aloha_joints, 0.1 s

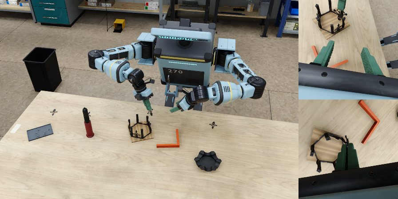R joints 128 55 -94 126 94 -67 98, 447 -151 933, 15 37 -92, 43 82 39, 2. L joints 122 34 -86 101 -56 64 131, 463 6 981, -24 -65 -72, -94 34 1, 60. Torso joints 363. Base. Camera 1745 185 2098, -75 -19 -64, -23 97 -3
[2.121, 0.588, -1.493, 1.756, -0.978, 1.109, 2.283, 0.55, 2.239, 0.957, -1.633, 2.194, 1.646, -1.161, 1.713, 0.02, 0.363, 0.000, 0.000, 0.000]

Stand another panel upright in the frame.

[2.119, 0.587, -1.494, 1.754, -0.979, 1.108, 2.283, 0.55, 2.266, 0.986, -1.666, 2.146, 1.675, -1.350, 1.682, 0.00, 0.364, 0.000, 0.000, 0.000]
